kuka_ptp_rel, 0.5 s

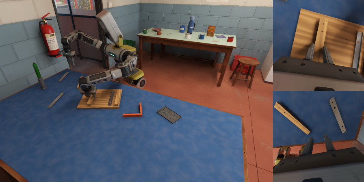R joints 128 49 -113 103 -65 92 23, 420 -229 152, -1 0 -100, 45 -89 -1, 36. L joints 101 42 -111 74 -49 87 -107, 465 207 30, -35 -36 -87, -72 69 1, 27. Torso joints 231. Base. Camera 873 1196 734, -56 -62 -55, -74 67 -1

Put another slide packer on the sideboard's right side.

L: PTP_REL {A1 0.00, A2 0.52, A3 0.12, A4 -0.01, A5 -0.10, A6 0.27, A7 -0.28}
L: GRIP(0.0)
